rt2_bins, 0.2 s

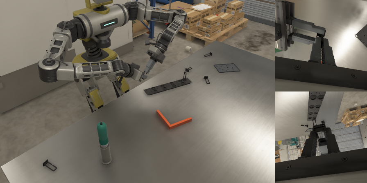R 382 -12 918, 0 81 -59, -100 0 1, 21. L 383 17 938, 0 -72 -70, 1 70 -72, 4. Base. Camera 1062 -726 1590, -56 55 -62, 70 71 0

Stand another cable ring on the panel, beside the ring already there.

0 128 128 128 129 128 128 165 128 128 128 128 128 128 254 128 128 128
